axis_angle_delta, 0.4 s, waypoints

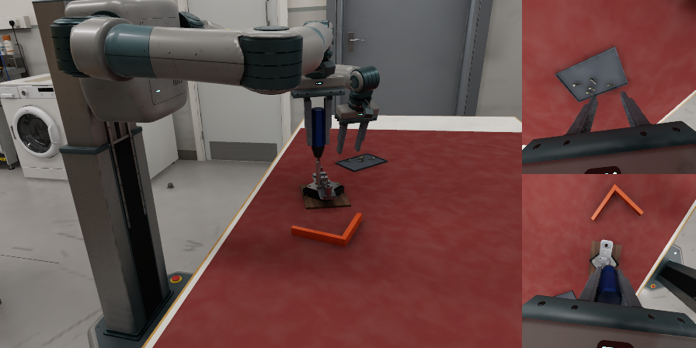R 528 31 173, 1 0 -100, -95 -30 -1, 34. L 587 342 47, -18 29 -94, -86 -51 1, 56. Base. Camera 672 -957 488, -28 88 -38, 96 27 -6

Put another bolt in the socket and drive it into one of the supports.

right position: 0.2 -0.3 -0.2; rotation: 0.17 0.98 0.05 0.5; gripper: 2.4
left position: 0.0 0.0 0.0
base: 0.0 0.0 0.0
